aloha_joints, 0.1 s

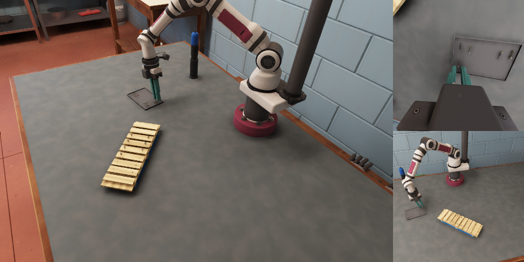R joints 52 51 87 -11 59 -82, 278 -325 28, -4 15 -99, 19 -97 -16, 11. Camera 667 580 685, -42 -63 -66, -85 53 4
[0.901, 0.889, 1.520, -0.187, 1.026, -1.428, 0.14]

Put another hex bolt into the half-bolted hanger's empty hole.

[0.899, 0.899, 1.530, -0.177, 1.000, -1.420, 0.14]
